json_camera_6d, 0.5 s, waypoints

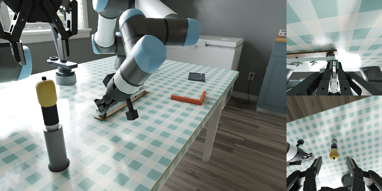R -178 -79 341, -3 92 39, -75 24 -62, 63. L -127 38 635, -52 50 69, -66 28 -70, 6. Camera 342, 3 -92 -39
{"right": {"position": [-0.178, -0.079, 0.341], "rotation": [0.666, 0.315, -0.676, -0.745, 0.240, -0.622], "gripper": 0.063}, "left": {"position": [-0.127, 0.038, 0.635], "rotation": [0.539, 0.822, -0.182, -0.660, 0.278, -0.698], "gripper": 0.006}}

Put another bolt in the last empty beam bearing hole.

{"right": {"position": [-0.178, -0.079, 0.341], "rotation": [0.666, 0.318, -0.675, -0.745, 0.241, -0.622], "gripper": 0.063}, "left": {"position": [-0.127, 0.042, 0.636], "rotation": [0.539, 0.822, -0.183, -0.660, 0.277, -0.698], "gripper": 0.000}}
